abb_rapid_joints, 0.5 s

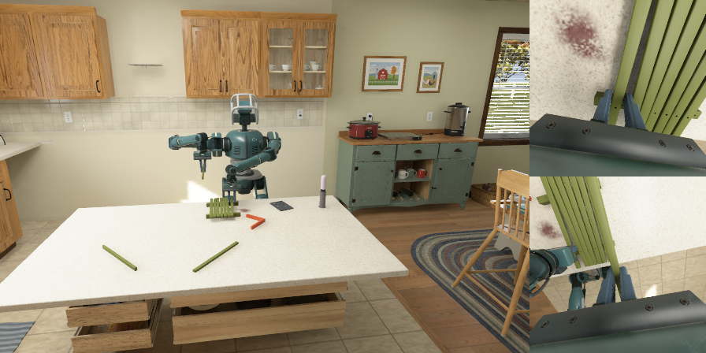R joints 108 62 -91 104 -78 103 -137, 431 -307 1006, 0 0 -100, 0 -100 0, 10. L joints 88 -14 -105 57 -84 77 -114, 465 -131 800, 0 0 -100, -7 -100 0, 23. Torso joints 317. Base. Camera 2492 -236 1568, -95 15 -29, 16 99 0
T_ROB_R: MoveAbsJ [108.4,62.0,-90.9,104.0,-77.5,102.8,-136.6], vmax, fine, tool0;
T_ROB_R: g_MoveTo 9.6;
T_ROB_L: MoveAbsJ [87.6,-13.7,-104.7,56.8,-84.1,76.8,-114.1], vmax, fine, tool0;
T_ROB_L: g_MoveTo 22.7;
Set_torso [317.5];
Set_base [0.0,0.0,0.0];

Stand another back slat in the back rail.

T_ROB_R: g_MoveTo 0.0;
T_ROB_L: MoveAbsJ [86.3,-2.8,-101.2,69.6,-85.4,65.8,-109.2], vmax, fine, tool0;
